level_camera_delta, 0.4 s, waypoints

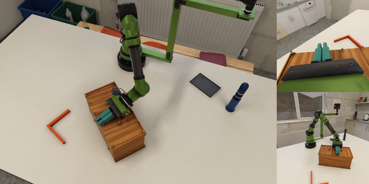R -152 842 445, -78 36 -51, -55 0 84, 6. Camera 1014, 1 82 58, 100 -1 0

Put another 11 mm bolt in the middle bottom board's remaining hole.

R499501499500500500494
